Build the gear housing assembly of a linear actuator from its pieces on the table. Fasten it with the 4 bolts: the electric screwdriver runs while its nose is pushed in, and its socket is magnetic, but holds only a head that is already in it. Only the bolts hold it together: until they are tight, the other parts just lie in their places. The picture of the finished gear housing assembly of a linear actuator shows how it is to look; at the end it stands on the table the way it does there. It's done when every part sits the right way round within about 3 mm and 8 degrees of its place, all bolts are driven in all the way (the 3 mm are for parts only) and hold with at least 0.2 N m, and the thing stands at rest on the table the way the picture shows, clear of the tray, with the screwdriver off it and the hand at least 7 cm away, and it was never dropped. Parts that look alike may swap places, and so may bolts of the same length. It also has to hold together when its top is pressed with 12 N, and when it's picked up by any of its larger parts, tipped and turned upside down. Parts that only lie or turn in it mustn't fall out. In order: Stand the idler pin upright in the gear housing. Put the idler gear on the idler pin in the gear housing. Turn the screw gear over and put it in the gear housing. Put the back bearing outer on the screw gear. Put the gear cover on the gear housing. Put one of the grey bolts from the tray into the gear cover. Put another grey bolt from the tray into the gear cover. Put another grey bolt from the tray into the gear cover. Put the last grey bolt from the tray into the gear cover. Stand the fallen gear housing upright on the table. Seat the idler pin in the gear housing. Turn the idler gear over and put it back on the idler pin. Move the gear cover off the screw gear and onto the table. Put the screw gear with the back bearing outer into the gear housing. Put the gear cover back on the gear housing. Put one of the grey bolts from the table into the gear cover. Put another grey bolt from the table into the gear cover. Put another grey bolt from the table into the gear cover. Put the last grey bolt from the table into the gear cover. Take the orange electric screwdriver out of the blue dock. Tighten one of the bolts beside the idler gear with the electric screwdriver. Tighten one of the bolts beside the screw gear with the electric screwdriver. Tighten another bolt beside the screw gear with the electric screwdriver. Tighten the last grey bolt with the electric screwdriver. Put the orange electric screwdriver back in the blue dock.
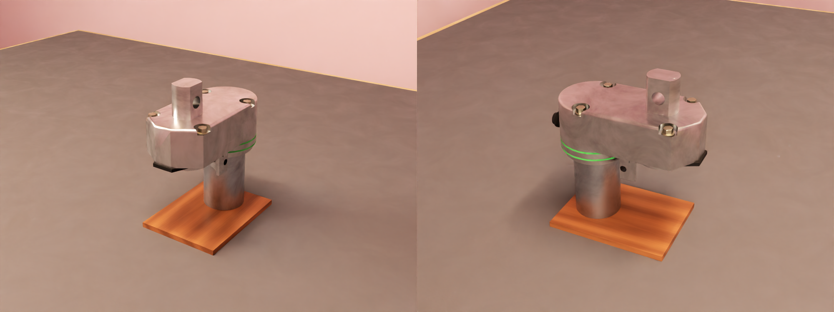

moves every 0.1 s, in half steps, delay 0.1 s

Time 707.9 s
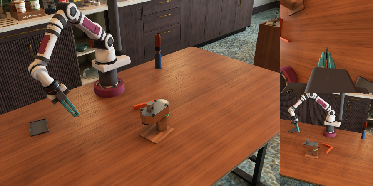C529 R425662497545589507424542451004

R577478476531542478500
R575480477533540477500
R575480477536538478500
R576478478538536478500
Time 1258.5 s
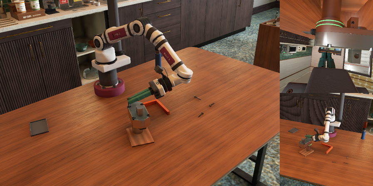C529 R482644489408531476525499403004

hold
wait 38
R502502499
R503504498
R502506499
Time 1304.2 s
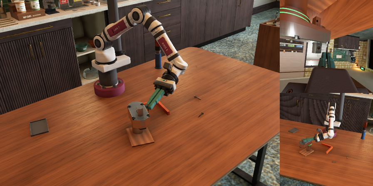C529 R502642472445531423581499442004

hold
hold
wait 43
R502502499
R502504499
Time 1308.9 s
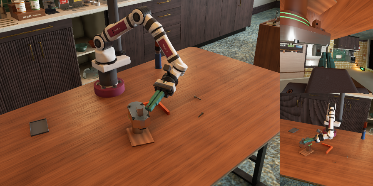C529 R502643472445531423581499442004

R502506499
R499508498
R499510498
R500508500
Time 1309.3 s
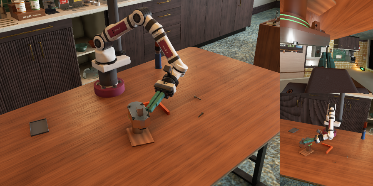C529 R502645472445531423581499442004

hold
R500504500
R500504500
R500504500
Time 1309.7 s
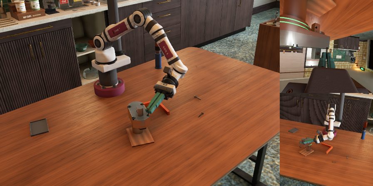C529 R502646472445531423581499442004

R500504500
R500506500
hold
R502504499
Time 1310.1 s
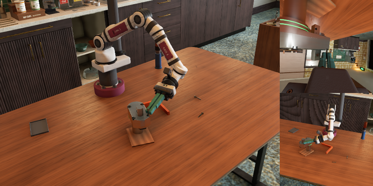C529 R502647472445531423581499442004

hold
hold
R500500500
hold
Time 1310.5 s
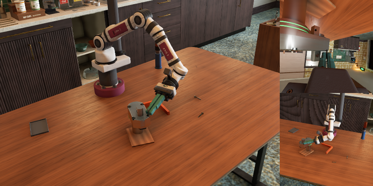C529 R502647471445531423581499442004

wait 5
R500500500500500500514
R500500500500500500510
hold
hold
R502494503
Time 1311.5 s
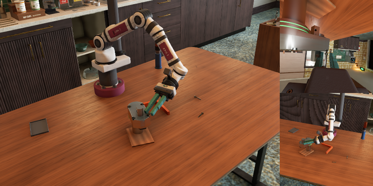C529 R502647471445531423581499442018

R504484510
R505478511
R505478508
R504484507
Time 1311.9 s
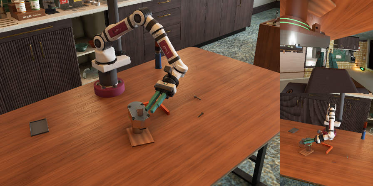C529 R503645473445531423581499442014

hold
hold
hold
hold
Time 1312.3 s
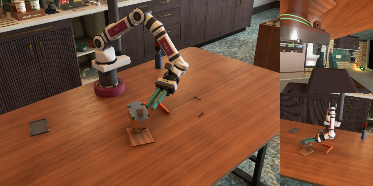C529 R503643474445531423581499442014

hold
hold
hold
hold
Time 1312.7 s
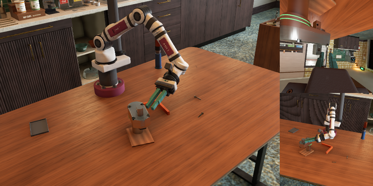C529 R503643474445531423581499442014

hold
hold
hold
hold
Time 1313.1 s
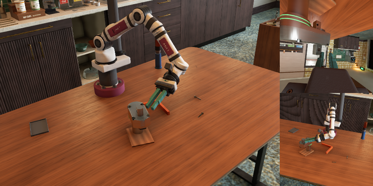C529 R503643474445531423581499442014

hold
hold
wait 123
R500494500
R500484500
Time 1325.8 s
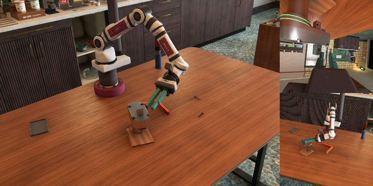C529 R503643474445531423581499442014

R501484502499502494500
R508492505495504484500
R516502511491508475506
R524510516488510462500
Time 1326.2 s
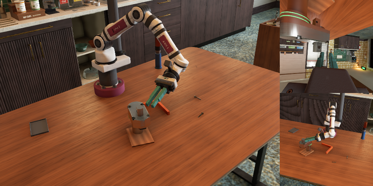C529 R504640474445533423580494441014

R528516518486514455500
R530518521485516450500
R531518523486518447500
R534516524488520446500
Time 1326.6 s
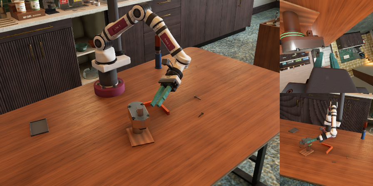C529 R508642477449540424571469436020

R534516524489522448500
R535516525490524450500
R535516525491526449500
R534518524491526449500
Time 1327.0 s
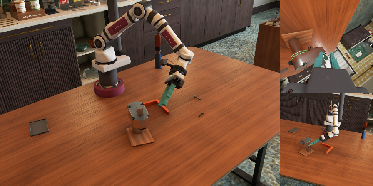C529 R516646483455552427539438432020

R533518522493528450500
R533518522494530452500
R534518524495532454500
R536518524495532454500
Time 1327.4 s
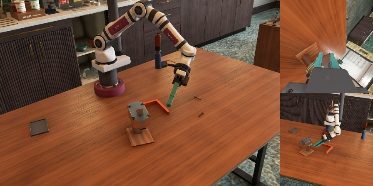C529 R524650488461562432500426432020

R536516524496534453500
R535516525497536454500
R533516526498538456500
R533518526500538458500
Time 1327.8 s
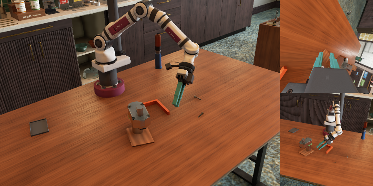C529 R530652492466570438464429439020

R533518526501540460500
R535518525502542461500
R535518525501542464500
R535516525501544464500
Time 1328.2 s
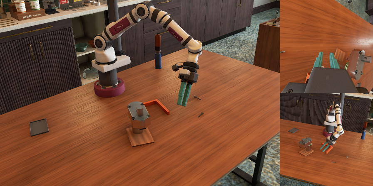C529 R538656498472580447426447459020

R533516526504544465500
R533516526505546466500
R535516525504548469500
R535514525505550471500
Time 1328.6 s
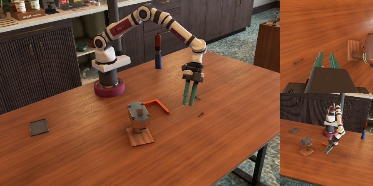C529 R545660503476587457406468486020

R533516526506550472500
R534516528506550472500
R534516528506550475500
R534516528508552479500
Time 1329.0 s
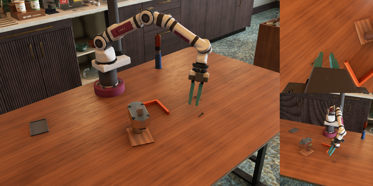C529 R552663509480593468403487522020

R533514526507550481500
R532514525507548484500
R528512522506542487500
R521510518505534490500
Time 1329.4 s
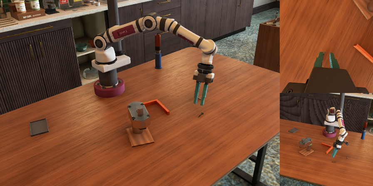C529 R559666514483596479417497555020

R515510512505524492500
R510512508504516495500
R505516504503510498500
R500524500
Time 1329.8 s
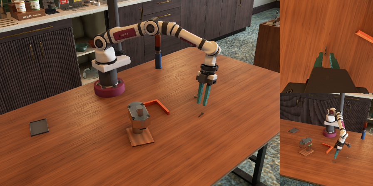C529 R562668517484598485429499570020

R499526498
R499522498499500498500
R499516498
hold
